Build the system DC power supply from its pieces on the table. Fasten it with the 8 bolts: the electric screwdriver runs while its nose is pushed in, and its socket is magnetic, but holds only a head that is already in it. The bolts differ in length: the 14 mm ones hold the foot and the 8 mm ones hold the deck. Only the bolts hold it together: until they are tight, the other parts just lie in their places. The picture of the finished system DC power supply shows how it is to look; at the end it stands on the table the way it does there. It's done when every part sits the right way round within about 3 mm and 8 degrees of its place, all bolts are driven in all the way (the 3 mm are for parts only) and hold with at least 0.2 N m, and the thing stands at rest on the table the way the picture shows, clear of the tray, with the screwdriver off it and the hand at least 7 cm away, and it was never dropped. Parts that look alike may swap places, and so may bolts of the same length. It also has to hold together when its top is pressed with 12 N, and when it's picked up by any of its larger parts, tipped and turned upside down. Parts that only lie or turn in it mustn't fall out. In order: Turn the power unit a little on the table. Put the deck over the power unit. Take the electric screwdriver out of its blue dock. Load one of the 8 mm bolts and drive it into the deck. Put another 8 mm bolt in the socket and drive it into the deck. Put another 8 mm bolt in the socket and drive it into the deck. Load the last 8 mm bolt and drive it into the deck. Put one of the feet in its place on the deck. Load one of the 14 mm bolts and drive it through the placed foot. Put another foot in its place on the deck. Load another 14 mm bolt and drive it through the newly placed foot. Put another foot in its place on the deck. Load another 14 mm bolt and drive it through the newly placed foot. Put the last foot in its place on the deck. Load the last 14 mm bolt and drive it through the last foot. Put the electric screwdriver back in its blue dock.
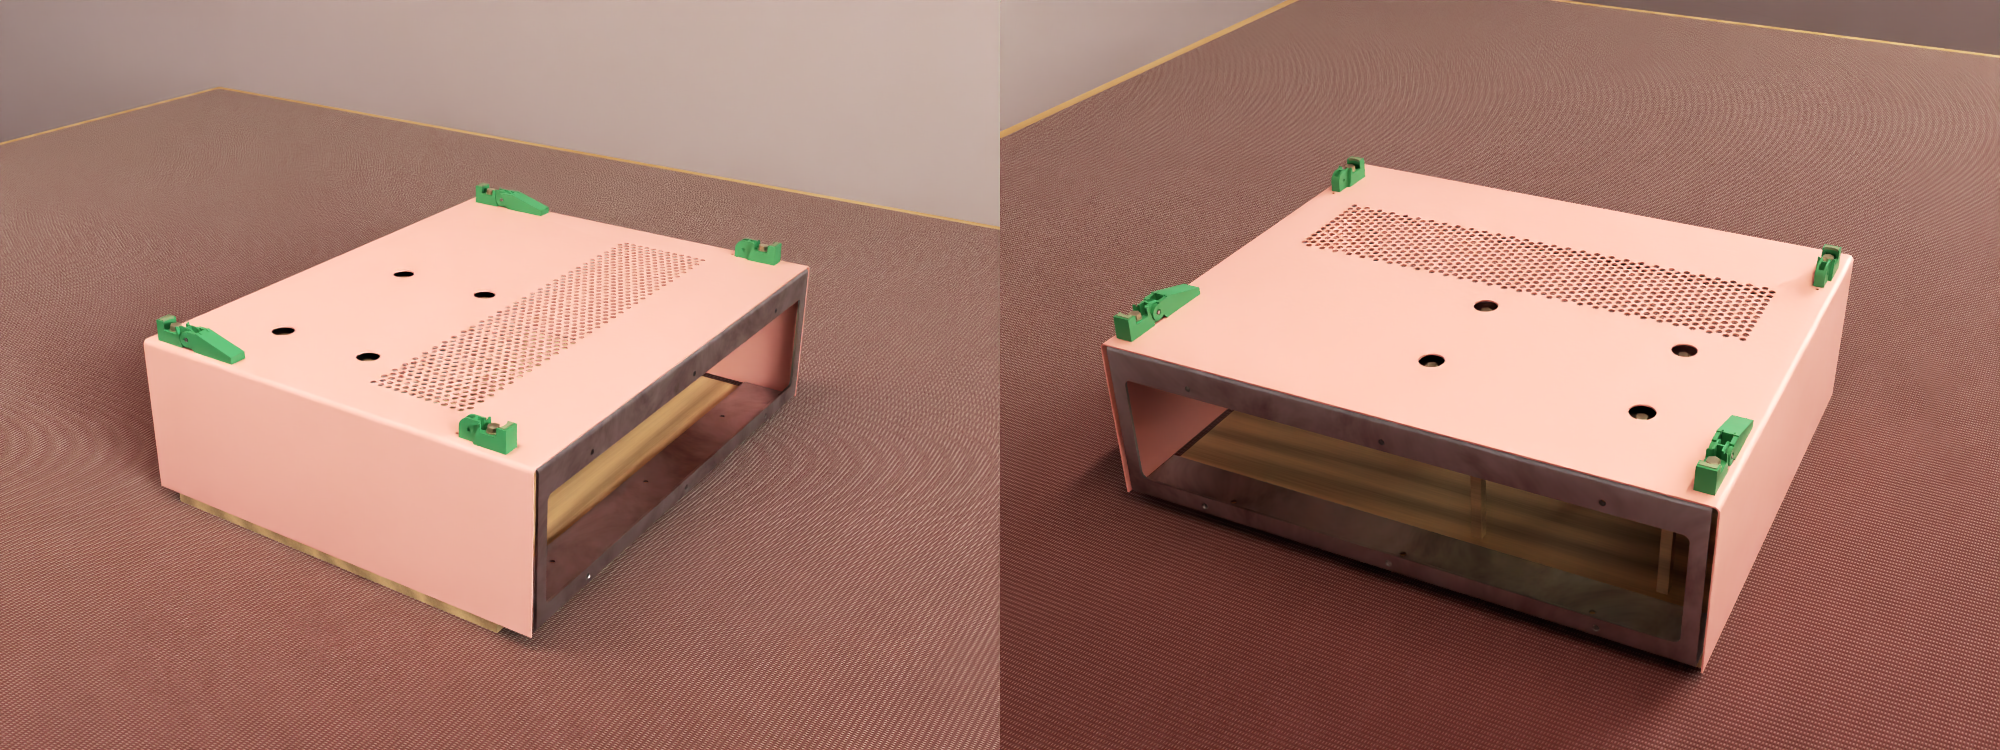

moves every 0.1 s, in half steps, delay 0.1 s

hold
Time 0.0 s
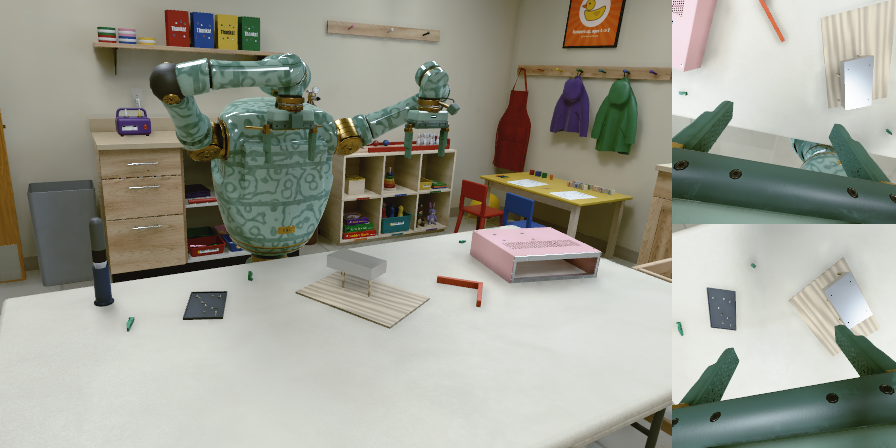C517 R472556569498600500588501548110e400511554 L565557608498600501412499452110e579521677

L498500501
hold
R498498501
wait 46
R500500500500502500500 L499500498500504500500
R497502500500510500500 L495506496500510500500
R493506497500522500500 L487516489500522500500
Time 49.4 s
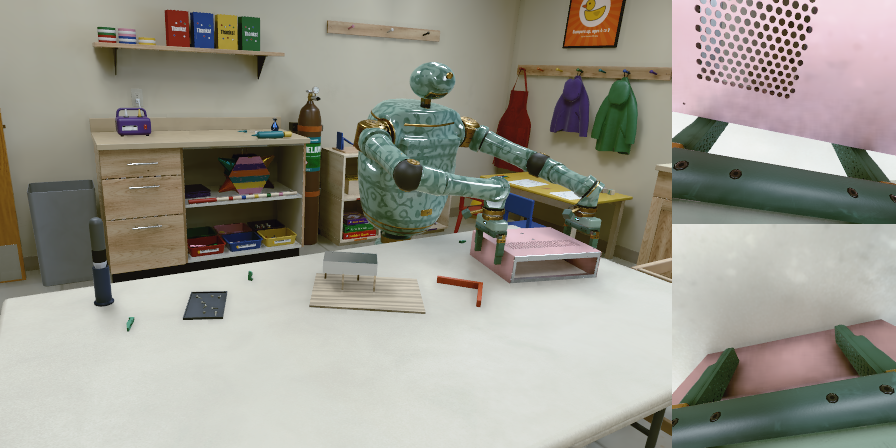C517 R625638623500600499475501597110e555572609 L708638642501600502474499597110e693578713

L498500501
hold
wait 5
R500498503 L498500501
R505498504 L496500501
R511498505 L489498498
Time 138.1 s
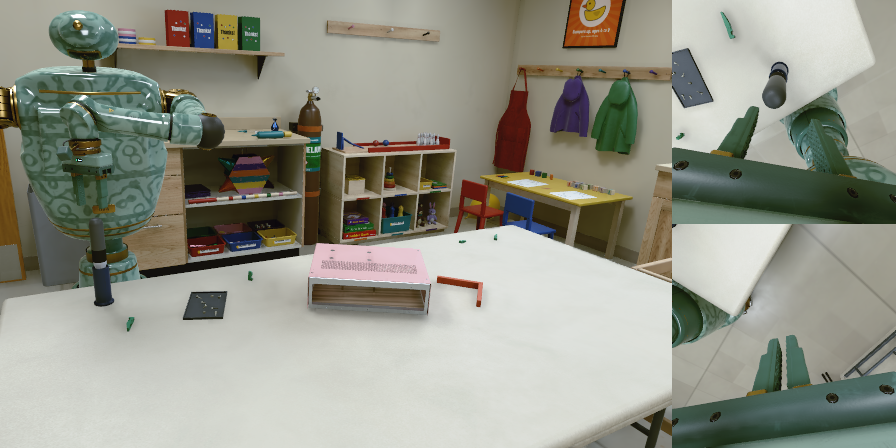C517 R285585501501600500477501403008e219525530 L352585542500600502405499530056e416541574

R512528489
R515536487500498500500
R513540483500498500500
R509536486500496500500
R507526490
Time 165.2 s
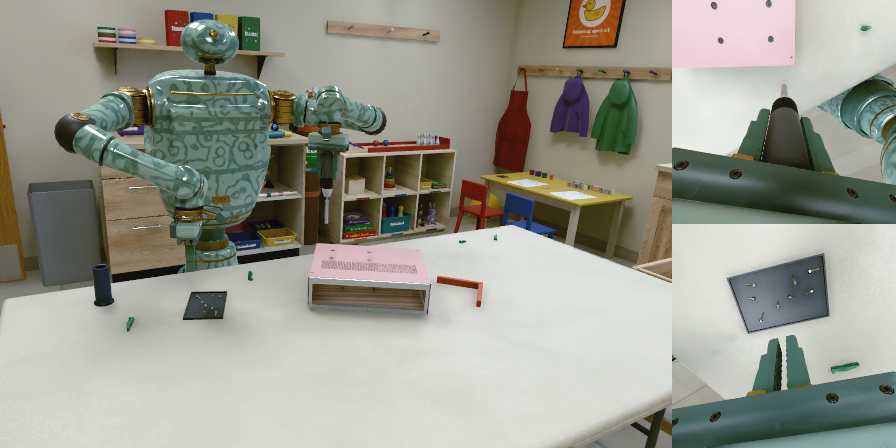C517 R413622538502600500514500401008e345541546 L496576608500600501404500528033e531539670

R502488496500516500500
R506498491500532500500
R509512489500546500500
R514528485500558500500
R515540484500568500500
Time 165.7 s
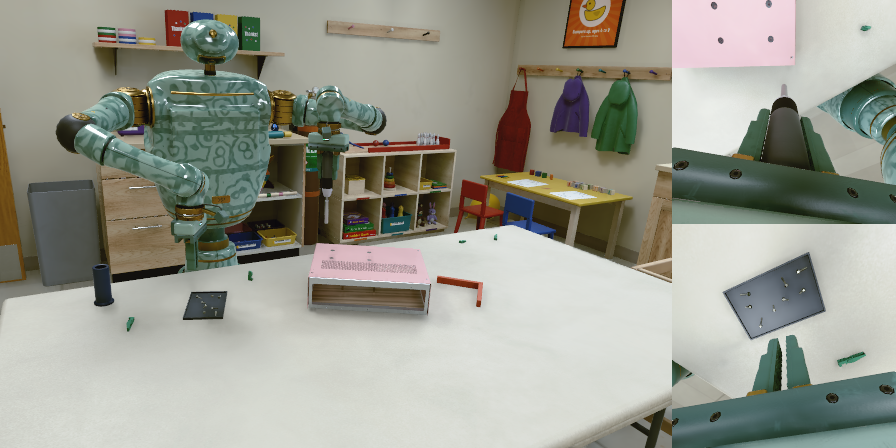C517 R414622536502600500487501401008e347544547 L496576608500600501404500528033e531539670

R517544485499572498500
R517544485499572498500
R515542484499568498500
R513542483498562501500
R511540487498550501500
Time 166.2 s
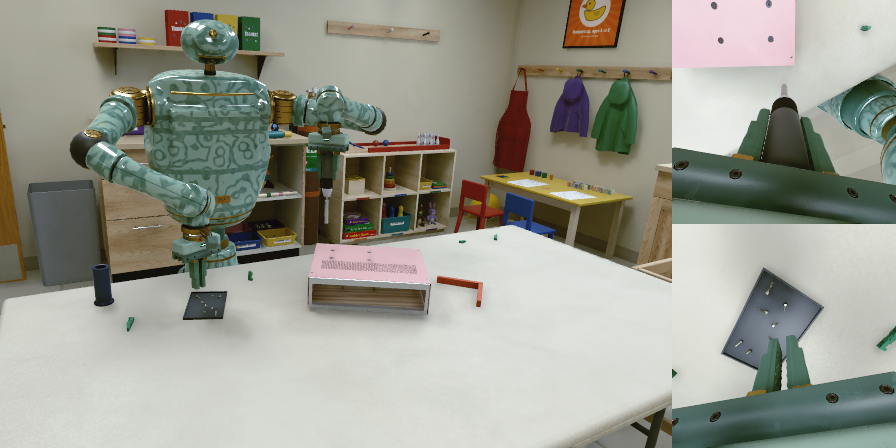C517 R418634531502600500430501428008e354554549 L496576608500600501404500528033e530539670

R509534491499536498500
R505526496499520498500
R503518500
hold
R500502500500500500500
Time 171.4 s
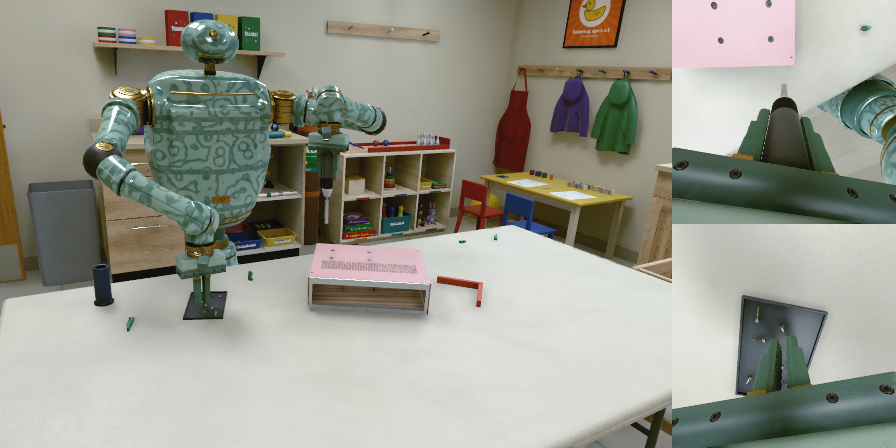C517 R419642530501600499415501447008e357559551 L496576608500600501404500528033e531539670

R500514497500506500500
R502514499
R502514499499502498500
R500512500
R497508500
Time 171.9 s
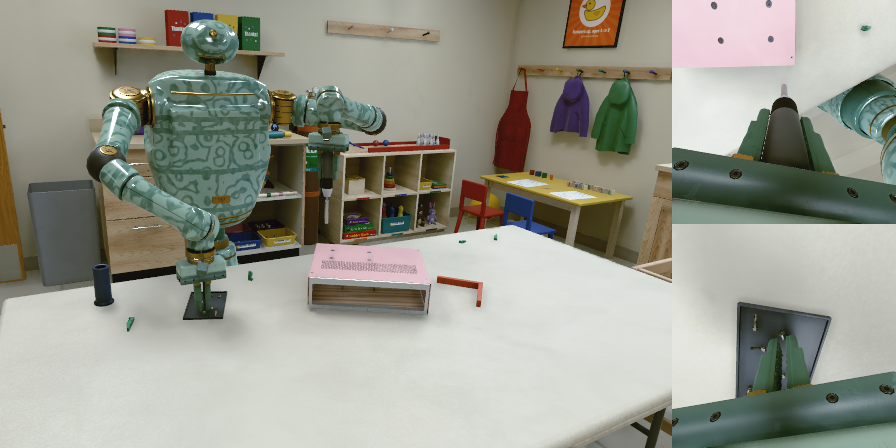C517 R420646529502600499414501450008e359562553 L496576608500600501404500528033e531539670

R497504500
R498502501
hold
hold
hold
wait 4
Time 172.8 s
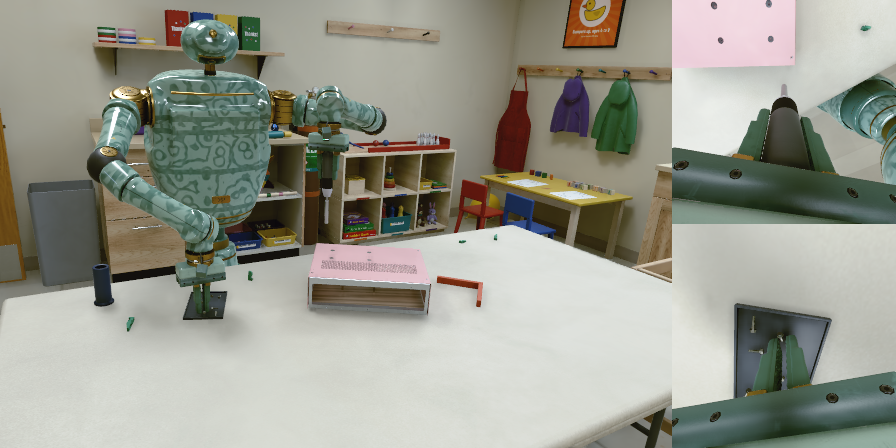C517 R419647529502600499413501450008e359562553 L496576608500600501404500528033e531539670

hold
hold
hold
hold
hold
hold
R498500501500500500497
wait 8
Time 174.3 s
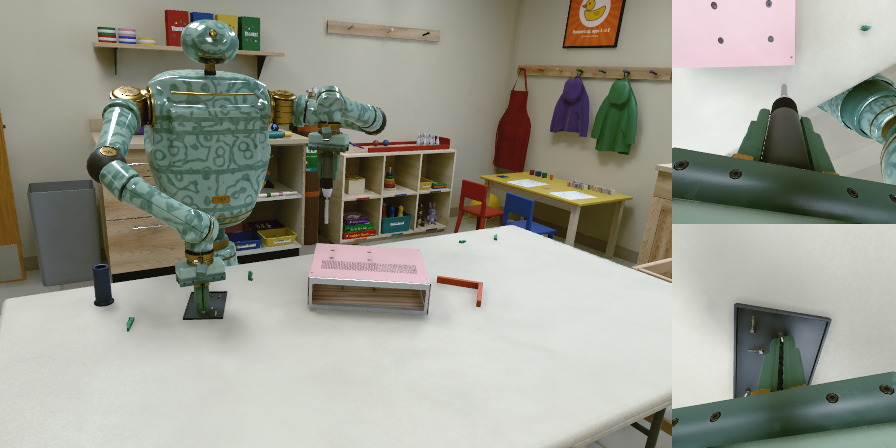C517 R419647529502600499413501450002e358562553 L496576608500600501404500528033e531539670

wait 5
R500500500500500500497
hold
hold
R500500500500500500505
hold
hold
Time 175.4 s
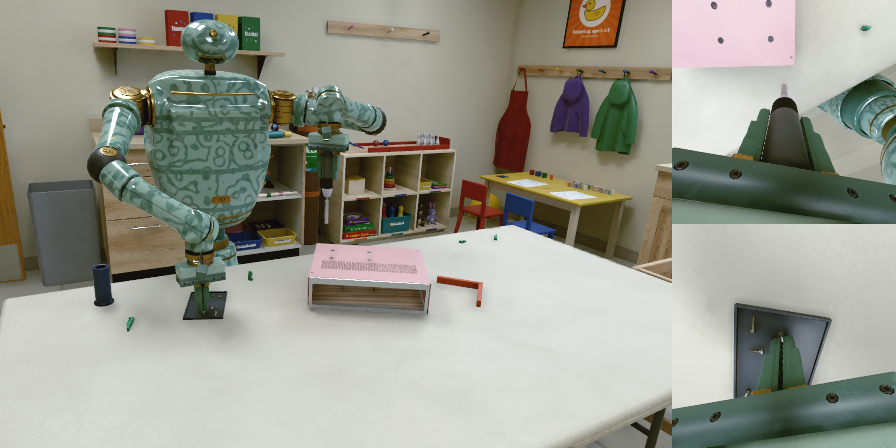C517 R419647529502600499413501450002e359562553 L496576609500600501404500528033e530539670

hold
hold
hold
hold
hold
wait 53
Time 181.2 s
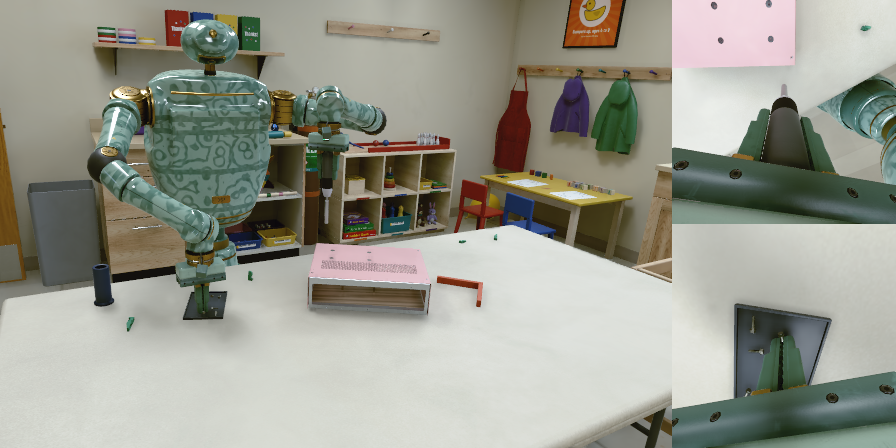C517 R419647529502600499413501450002e359562553 L496576608500600501404500528033e531539670

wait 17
R498498501 L493496497
R500492500 L485496493
R501484502500498497500 L470496480
R502474506503492493500 L454494464
R505470511505484486500 L438492451
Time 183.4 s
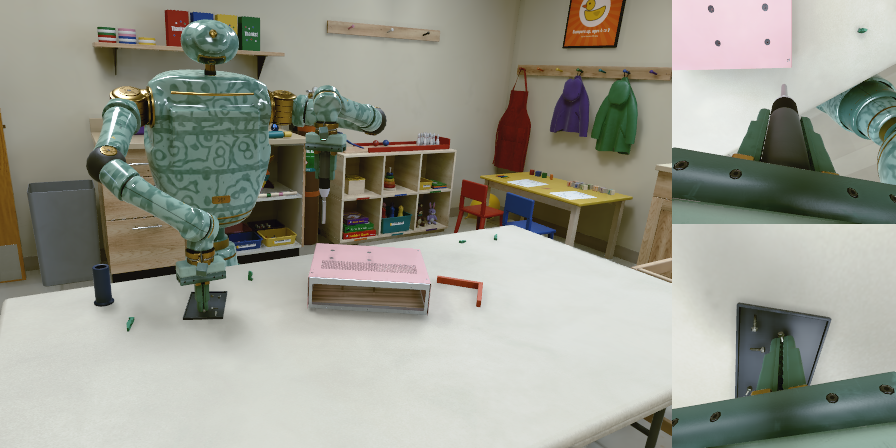C517 R420644529503600499414502449002e357561552 L491576605500600501404500528033e529538662

R507468517509474479500 L424490444
R510468525514464468500 L418488441e463492405
R511470532513458461500 L416486440
R511472536511454455500 L418488441
R513472535509454451500 L422488443
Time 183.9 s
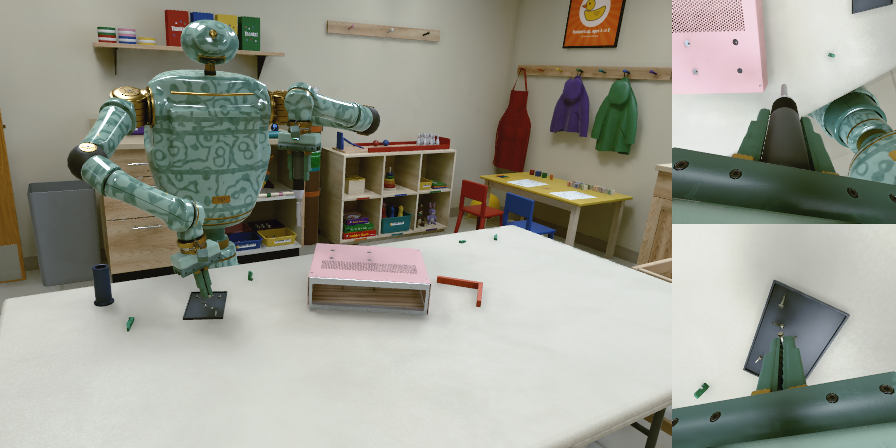C517 R422637535527596512437527427002e343561551 L471573590500600501404500528033e519535638

R512472533507456448500 L424486446e444492427
R512472533504458448500 L424484444
R512470533500460446500 L423486442
R512470533496462444500 L421490439
R511468536493464443500 L423490442498500501500e426496442
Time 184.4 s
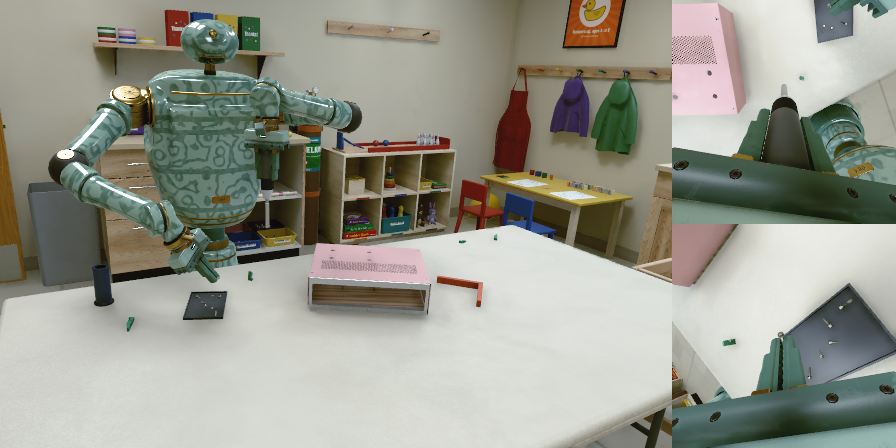C517 R426630543558575532488547413002e331568556 L451571575500600501404500528033e502531620

R511468536492468441500 L432488451
R510466537491472440500 L449488463
R507466534487476438500 L467492475
R506464532485478439500 L482494486
R506466532484482437500
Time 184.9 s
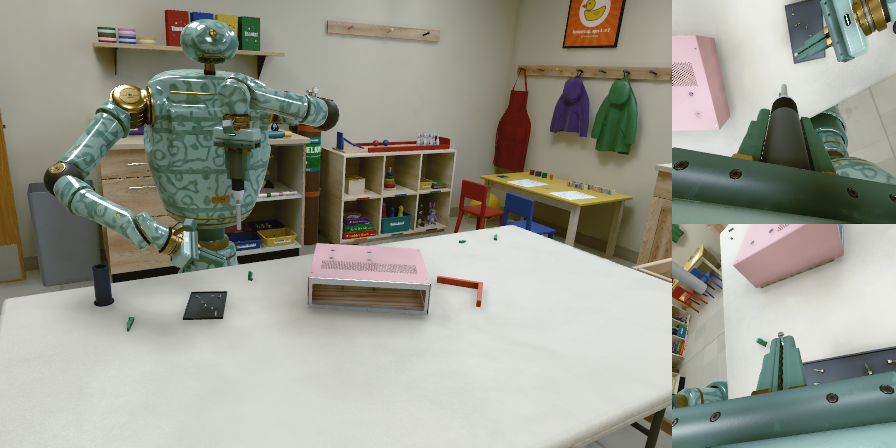C517 R429621552580541544534531411002e325578564 L437569564500600501404500528033e489530611

R511468532486486441500
R516472533488490449500 L500498503
R520480530491494464500
R523488525495496479500
R523494518497498490500
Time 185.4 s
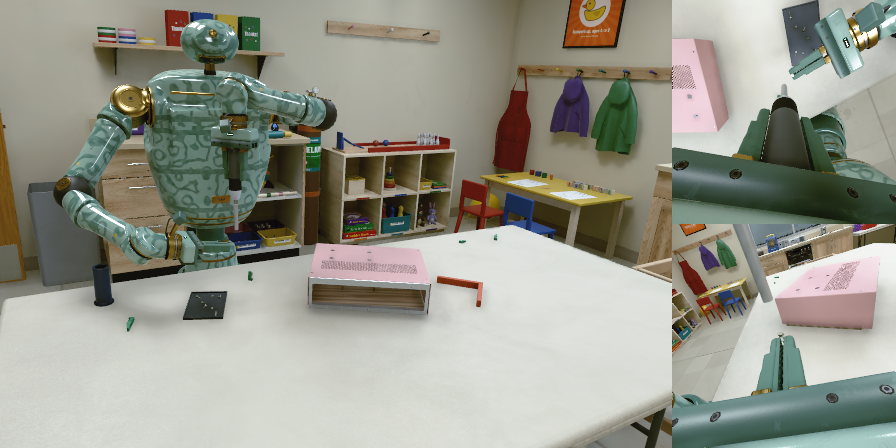C517 R432614559586511550550502413002e327587571 L436569564500600501404499528033e489530611

R517498513
R509500509
R504500505
hold
hold
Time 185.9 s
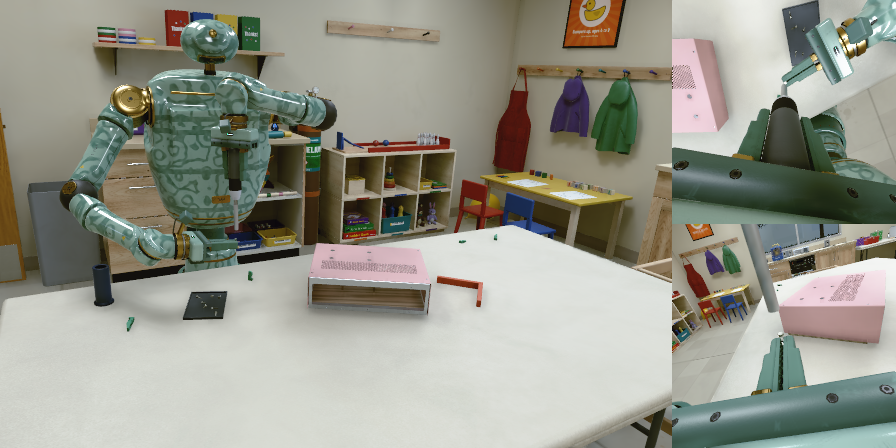C517 R436614562586509550551500414002e329588572 L436569564500600501404499528033e489530611

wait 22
L498500501
L497508500
L497514500
L497520502
L497518502
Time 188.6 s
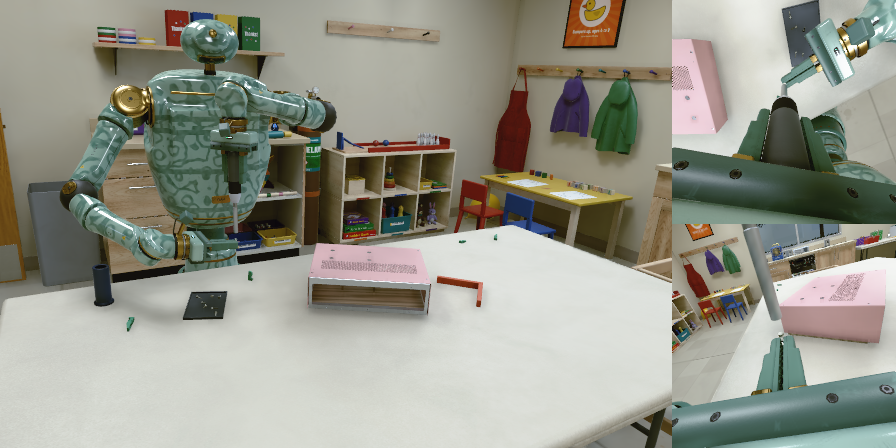C517 R436614562586509550551500414002e329588572 L436572564500600501404499528033e489533611

L498514501
L498508501
L500504503
hold
hold
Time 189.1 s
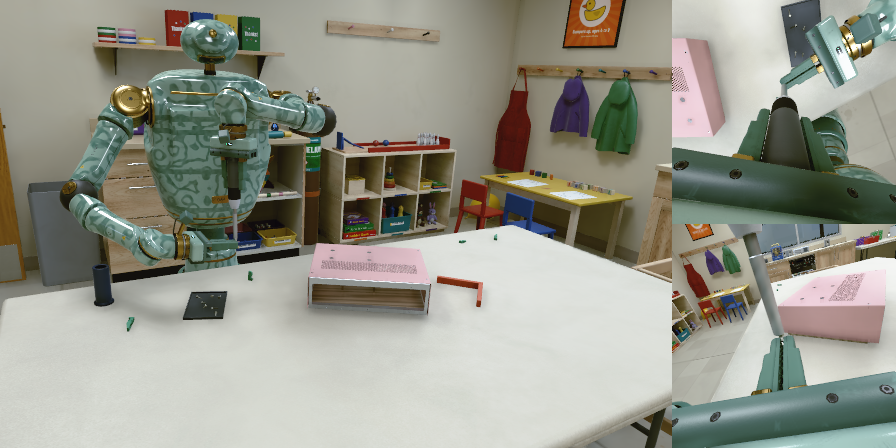C517 R436614562586509550551500414002e329588572 L436575564500600501404499528033e489535611

L500498500
hold
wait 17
L500498503
L500502503
L498506501
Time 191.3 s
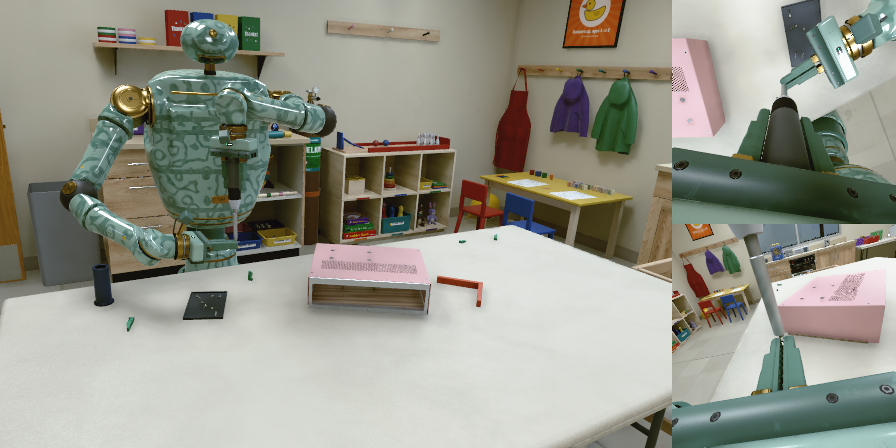C517 R436614562586509550551500414002e329588572 L436575564500600501404499528033e489535611

L498510501
L500510503
R500494500500500497500 L500508503
hold
L498502501
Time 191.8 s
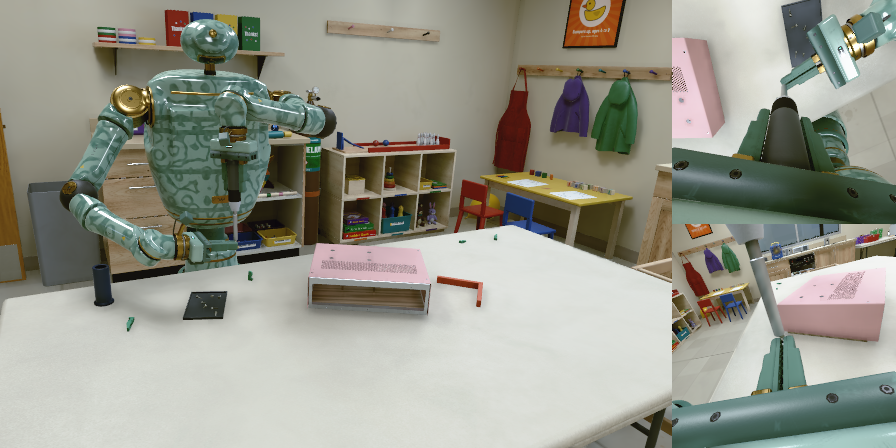C517 R435614561586509550550500414002e329588572 L436577564500600501404500528033e489536611

R501494502 L500498503501500502500e500510500
L500496503
L500496503
hold
hold
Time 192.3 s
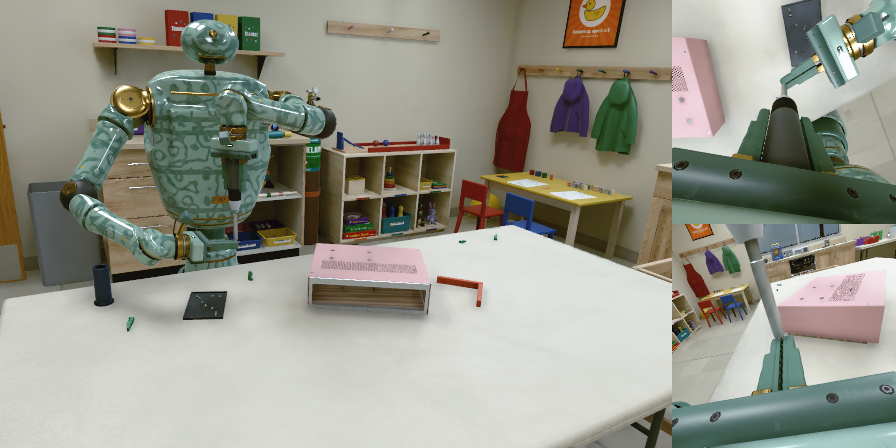C517 R436614561586509550551500414002e329588572 L436576564500600501404499528033e489536611

hold
L498498501
hold
hold
hold
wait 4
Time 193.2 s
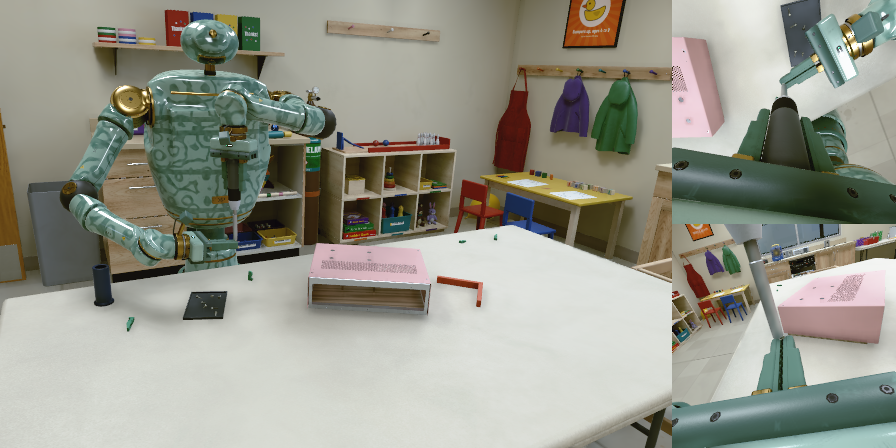C517 R436614561586508550550500414002e329588572 L436576564499600501404499528033e489536611

hold
hold
hold
hold
hold
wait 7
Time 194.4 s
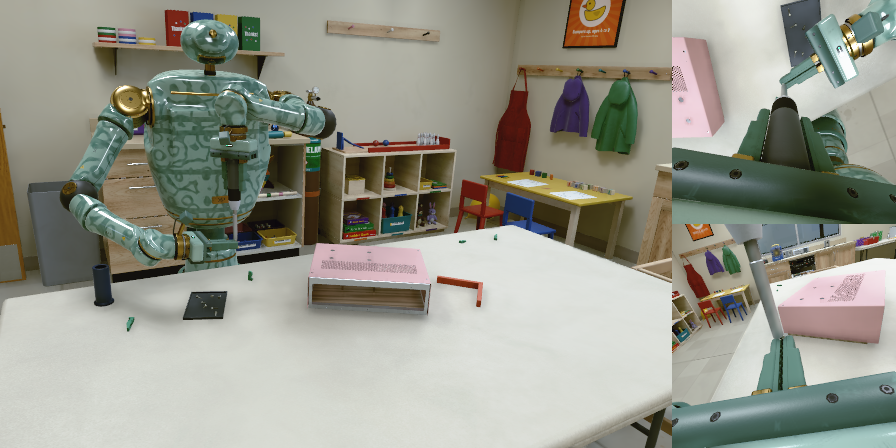C517 R436614561586508550550500414002e329588572 L436576564499600501404499528033e489536611

R498498501500500500509
hold
R500498503500500500509
hold
R500498500499500498509
R500498500
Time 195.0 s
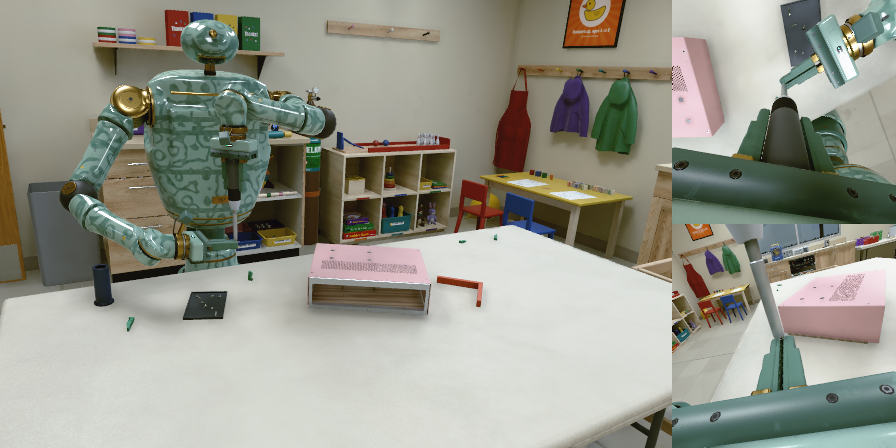C517 R436614561586508550550499414002e329588572 L436576564499600501404499528033e489536611

hold
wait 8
L500496503
L500494503
L500490500
L500486500
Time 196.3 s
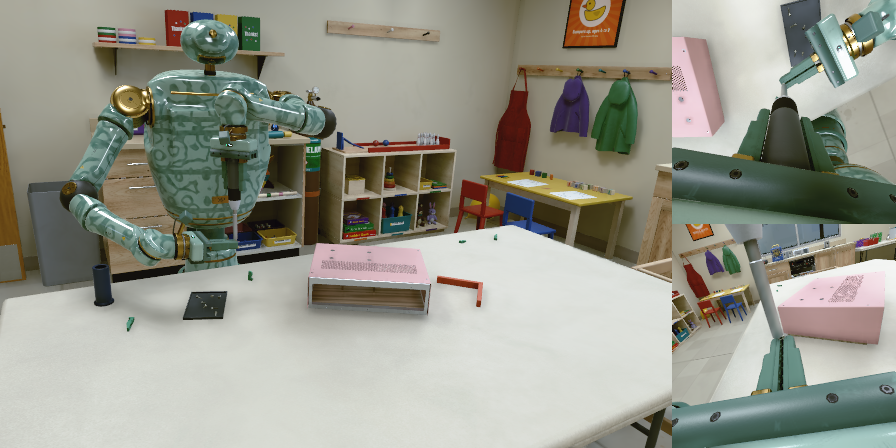C517 R436614561586508550550499414002e329588572 L436575564499600501404499528033e489536611

L501484502
L500486503
L500490503
hold
R498500501
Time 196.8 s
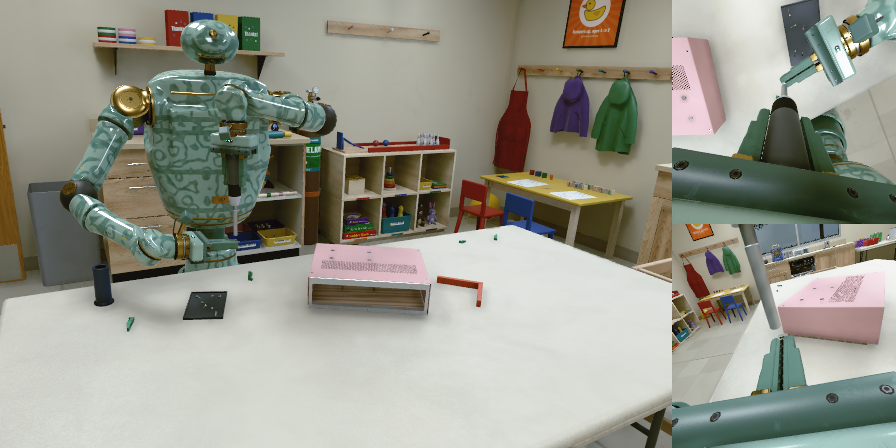C517 R436614561586508550550499414002e329588572 L436573564499600501404499528033e489534611

hold
hold
hold
hold
hold
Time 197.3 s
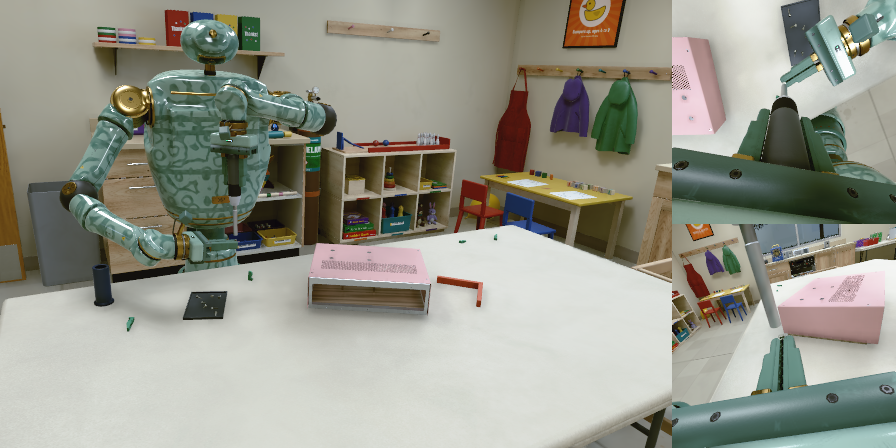C517 R436614561586508550550499414002e329588572 L436573564499600501404499528033e489534611

R501500502501500502505
hold
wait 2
R498498501
hold
hold
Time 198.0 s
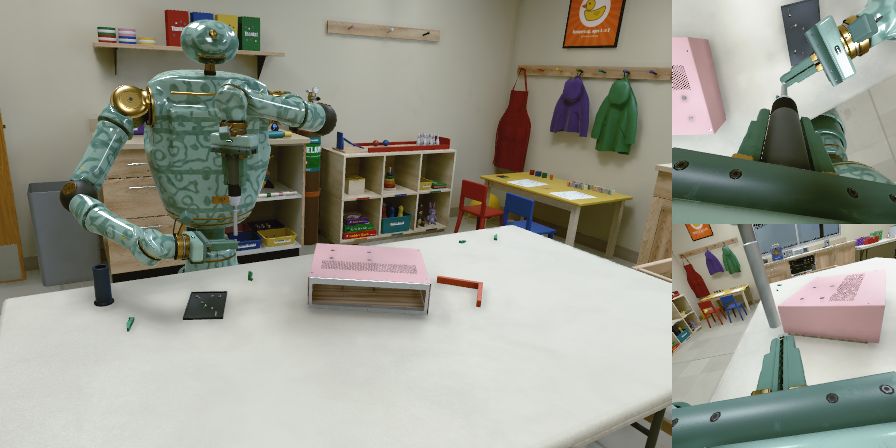C517 R436614562586509550550500414002e329588572 L436573564499600501404499528033e489534611

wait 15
R500498500499500498500 L500496500
R500498500500500497500 L500494500
R500498503504500495500 L497490500
R500498503504500492500 L497486500
R500498500504500492500 L499486498
R500498500504498492500 L500486497
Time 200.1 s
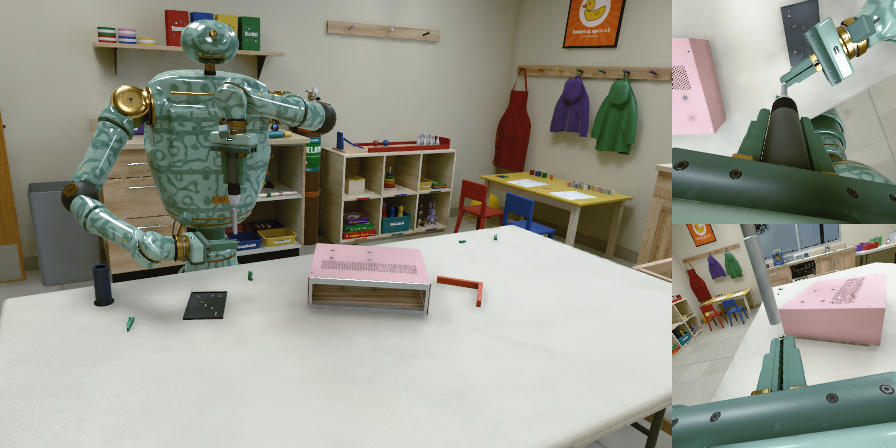C517 R436614562586504550550499414002e330589573 L436571564499600501404499528033e488532611

R498498501503498493500 L500488497
R498496501504500495500
L500494500
hold
hold
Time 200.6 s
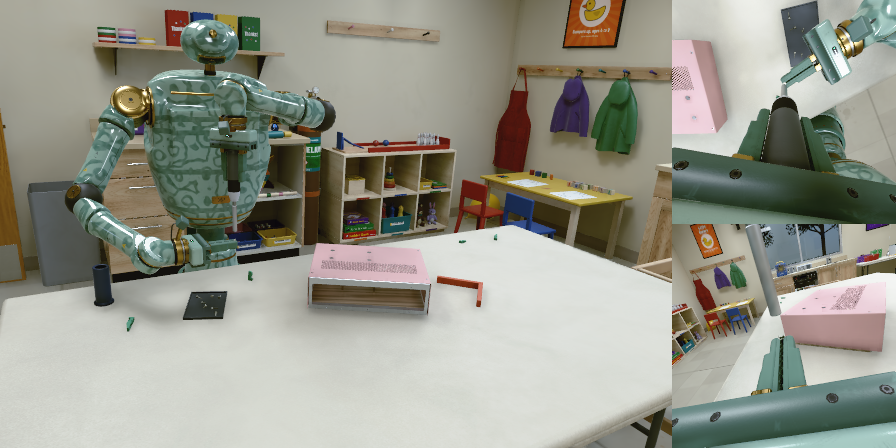C517 R435613561586499551551500414002e331590574 L436570563499600501404499528033e488531611

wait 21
L500498503
L498504501
L498510501
L498516501
L498520501
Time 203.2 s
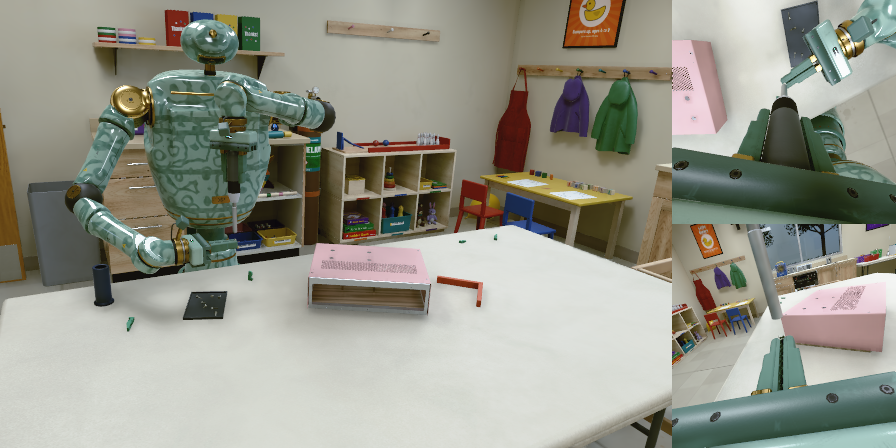C517 R435613561586499551551500414002e331590574 L436571563499600501404499528033e488533611

L500518503
L500512503
L500506503
L500504503
hold
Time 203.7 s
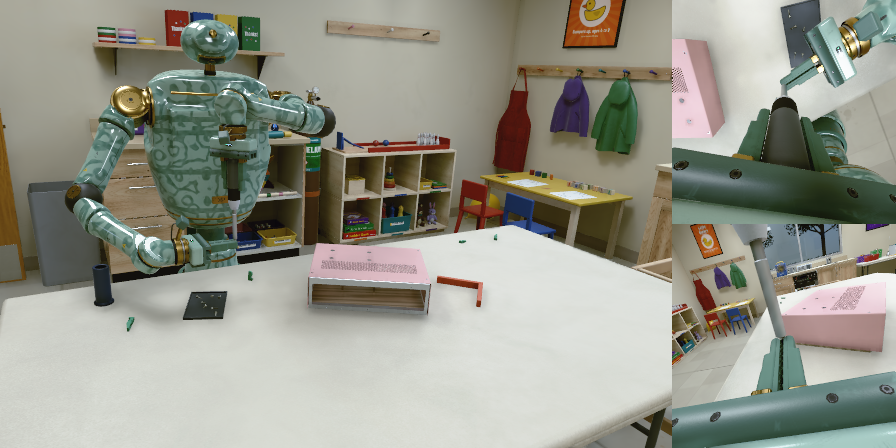C517 R435614561586499551551500414002e331590574 L436576563500600501404499528033e488535611

hold
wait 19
L498502501
L498504501
L498508501
L500512500
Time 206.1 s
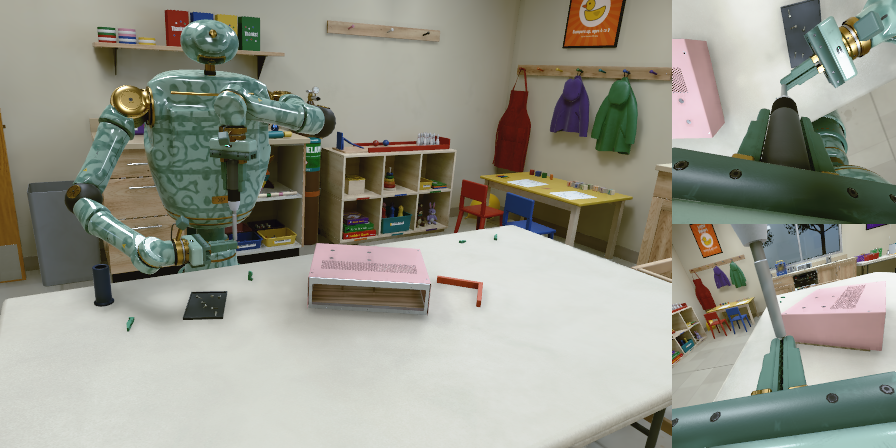C517 R435614561586499551551500414002e331590574 L436576563500600501404499528033e488536611

L501510502
R500494503500500497505
hold
L498502501
L499498498
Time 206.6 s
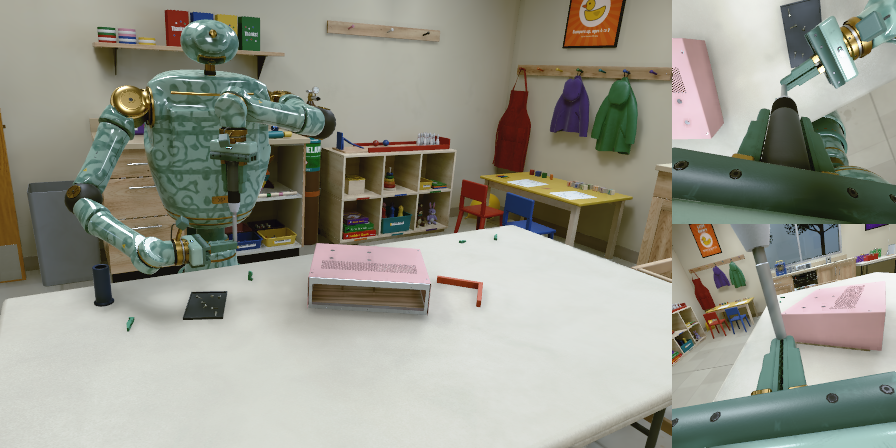C517 R435614561586499551551500414002e331590574 L436577563499600501404499528033e488536611

R501494502 L499496498
L500496500
hold
hold
hold
hold
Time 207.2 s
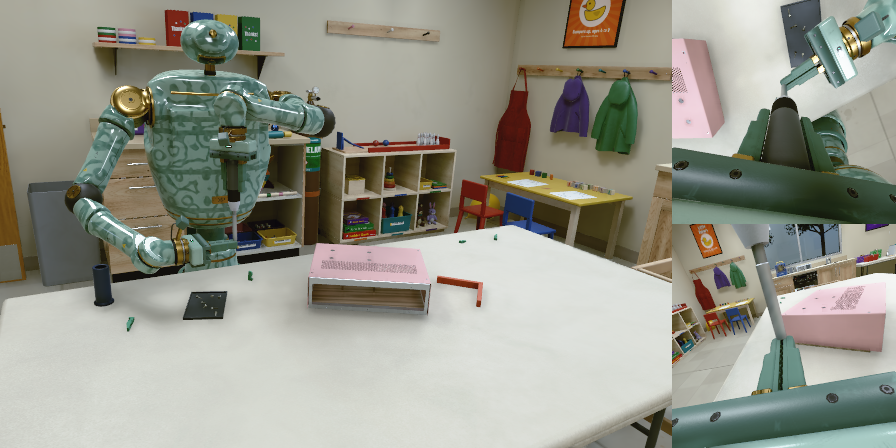C517 R435614561586499551551499414002e331590574 L436576563500600502404499528033e488535611

L500500500
hold
hold
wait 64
R498498501500500500514
R498498501500500500513
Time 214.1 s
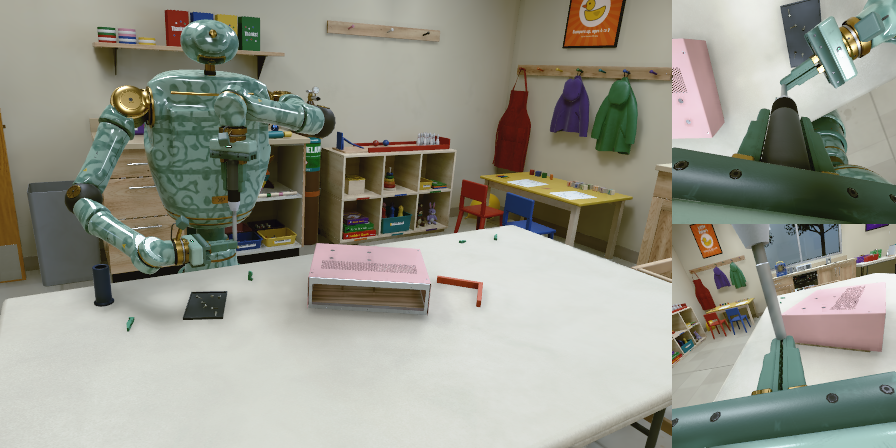C517 R435614561586499551551500414004e331590574 L436576563499600502404499528033e488536611

hold
R497500500
R493500497
R488500494498500501500
R483500490497500502500
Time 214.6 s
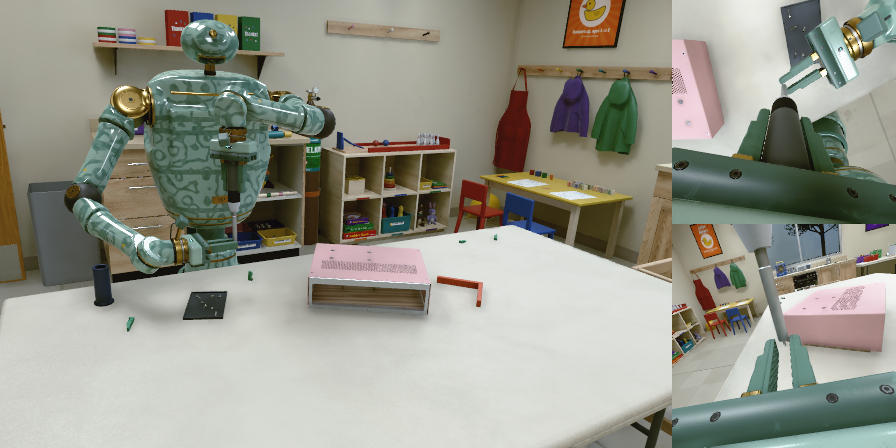C517 R434613561586499551551500414015e330590574 L436577563499600501404499528033e488536611

R479504485489498508500 L504494502
R480512482482498516500 L512492503
R485522479470498524500 L531492505e521504512
R488530474461496531503 L550494508
R486534468457494536500 L574496510
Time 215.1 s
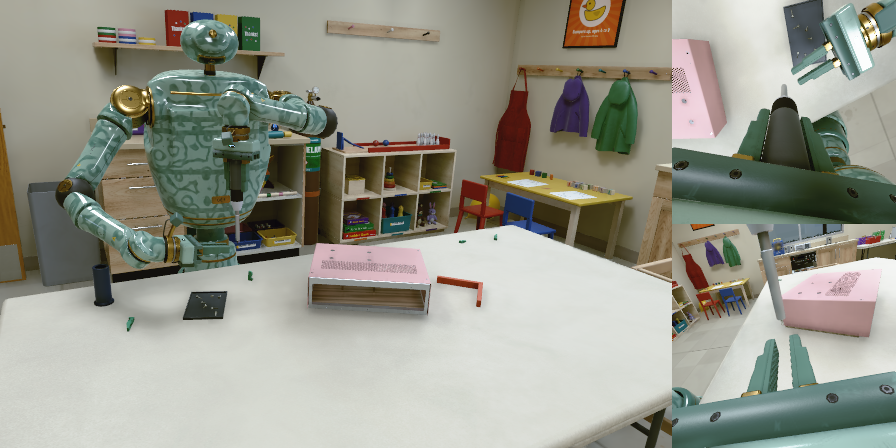C517 R430617556584519550553492415015e326583568 L440576563499600501404499528033e492536613

R485536466455492540496 L593498512
R485536466455490540500 L600502512e558514542
R487536465455488540495 L600504509
R484534465456486542500 L602506508
R481530464457486543500 L600506509
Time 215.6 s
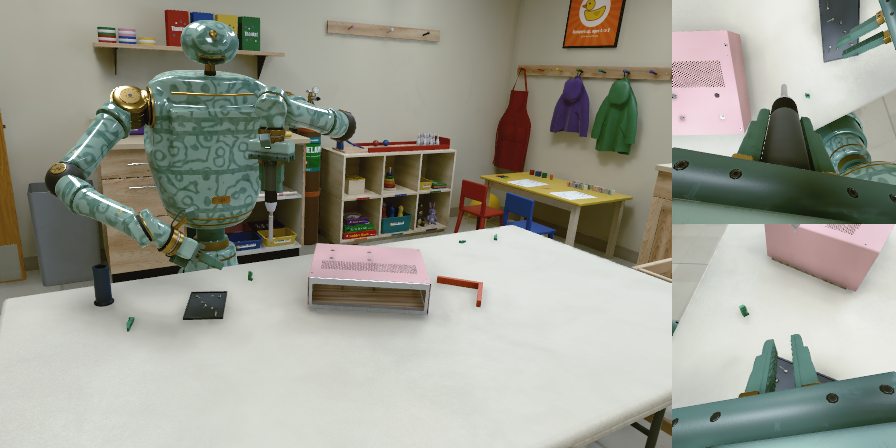C517 R427626547565565540565480427018e329571558 L465577566499600501404499528033e507540625

R481530464460484544500 L597510511
R481528464460482544500 L595512512e532524541
R482526461461480545500 L597512511
R482524461464480546500 L601510506
R484526465469482542500 L602508505
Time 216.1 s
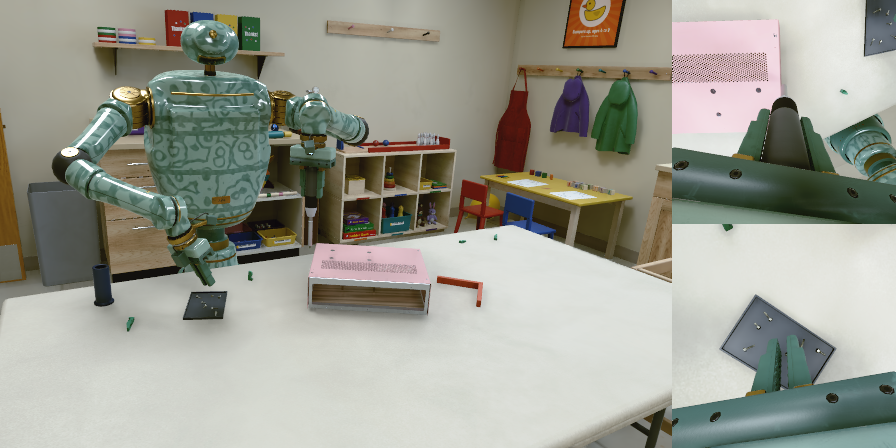C517 R423634538527595518582486445009e343561551 L491580568499600501404499528033e516544635

R483528470475484538500 L601506506
R488526479481488529500 L599502507
R492522489489492518500 L599502507
R495518496494496509500 L585504505e501510509
R497512500 L568506505
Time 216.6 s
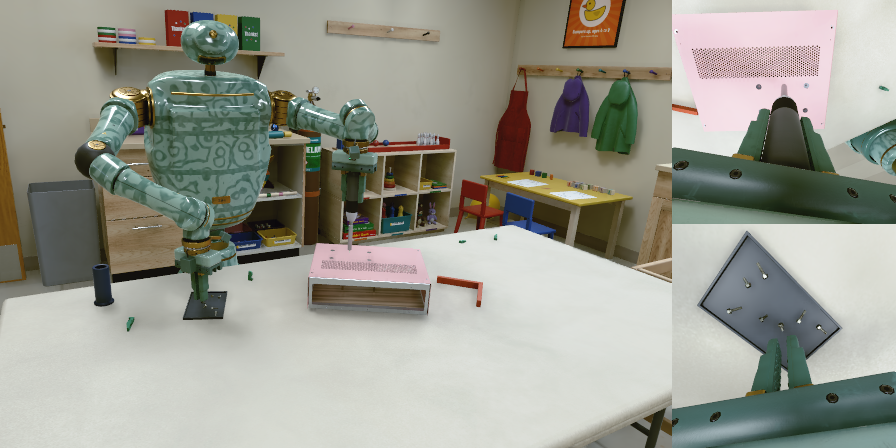C517 R420641532501600502590500456009e354559551 L518582569499600502404498528033e518546640

R498506501 L542508504
L522508504
hold
L501498502
hold
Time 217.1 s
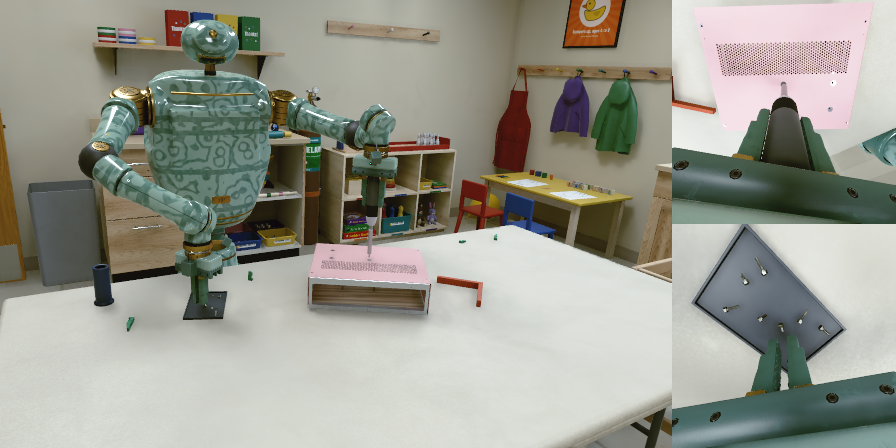C517 R420642531500600501590501456009e355559551 L527585570499600501404499528033e518548640

hold
hold
hold
hold
hold
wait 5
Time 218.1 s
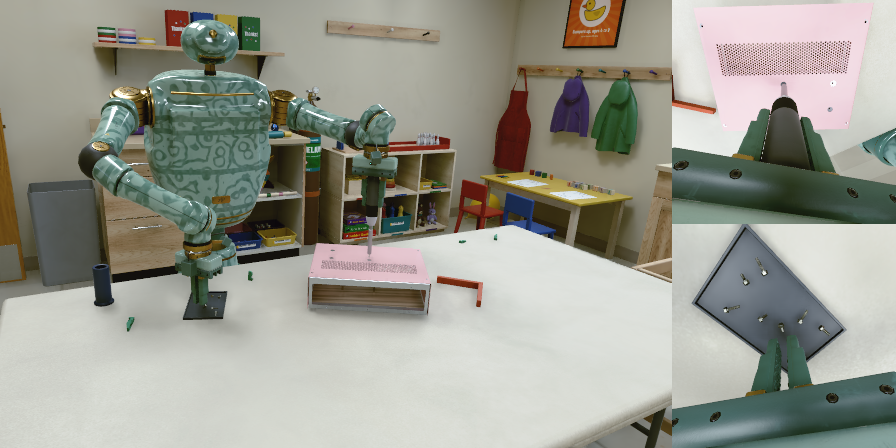C517 R420642532500600501590501456009e355559551 L527585570499600501404499528033e518548640

hold
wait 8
L500500500
L500504500
L500508500
L500510503
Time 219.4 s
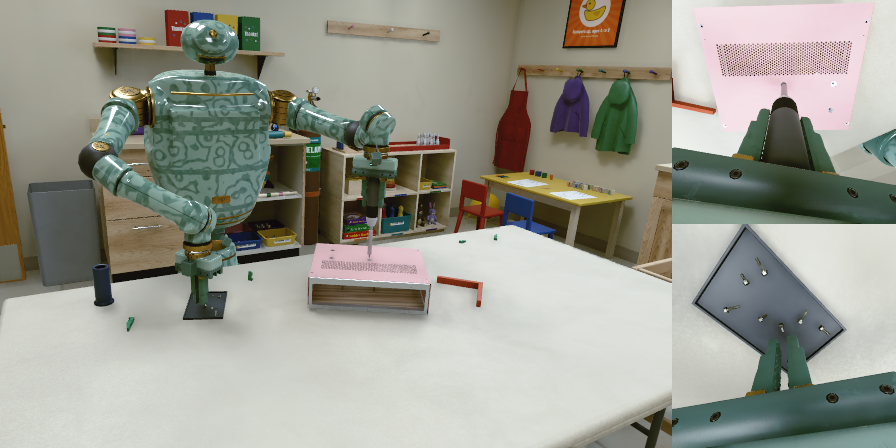C517 R420642532500600501590501456009e355559551 L527586570499600501404499528033e518548640

L500512503
L500508503
L498504501
L498502501
L498502501
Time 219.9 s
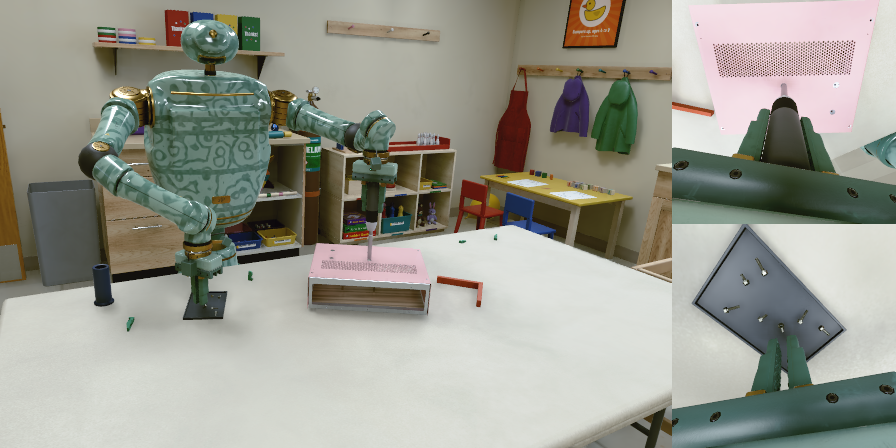C517 R420642532500600501590501456009e355559551 L527589570499600501404499528033e518550641

L498504501
hold
hold
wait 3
L501502502
hold
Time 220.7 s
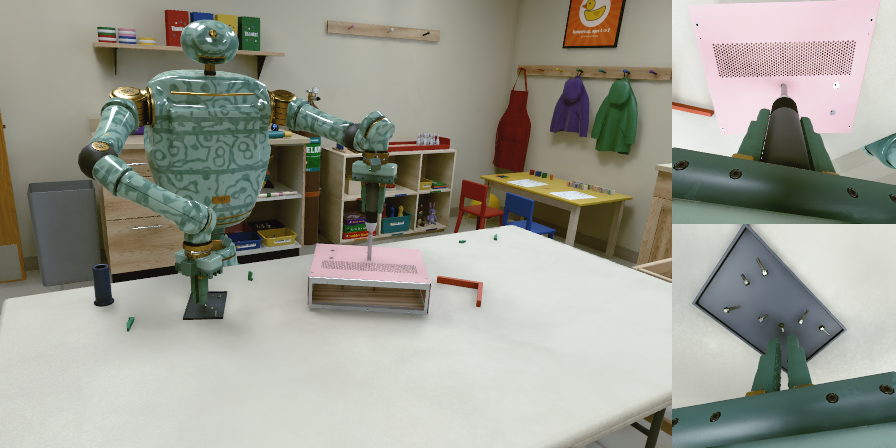C517 R420642532500600501590501456009e355559551 L527589570500600501404499528033e518550641

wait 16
L501502502
hold
L503502500
hold
L503504500
